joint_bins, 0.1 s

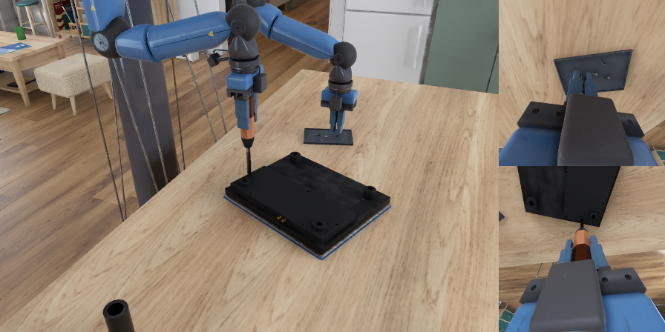R joints -20 -7 111 0 -104 9, 374 -110 197, 0 1 -100, 18 -98 -1, 31. L joints 5 5 69 0 -75 -86, 444 247 40, -1 -1 -100, -99 -16 1, 9. Torso joints 840. Base. Camera 923 -855 638, -51 69 -52, 82 58 -4

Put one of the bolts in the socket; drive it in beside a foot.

128 128 127 128 129 128 0 128 128 128 128 128 128 26 128 128 128 128
